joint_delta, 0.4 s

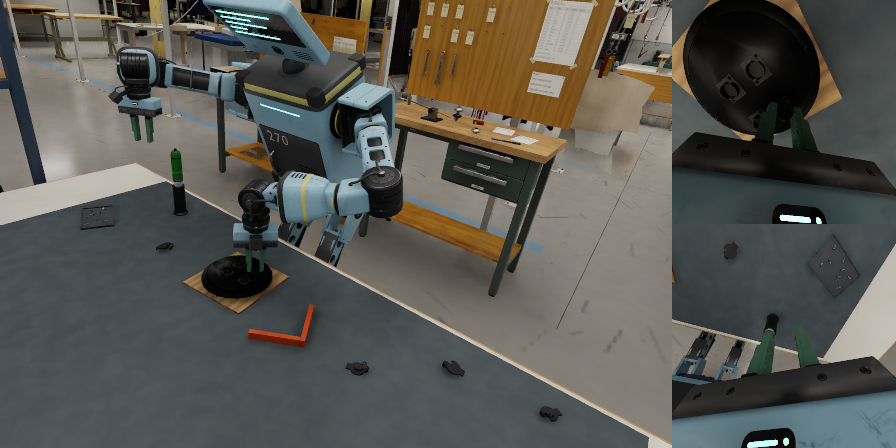R joints 122 59 -81 114 99 -102 26, 448 -289 1043, 0 0 -100, 51 -86 0, 29. L joints 98 47 -92 110 74 -81 -68, 453 215 818, 0 0 -100, -74 67 0, 21. Torso joints 422. Base. Camera 1101 917 1466, -72 -51 -47, -61 78 10

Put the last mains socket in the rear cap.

L489497496492490511497479 B500500500
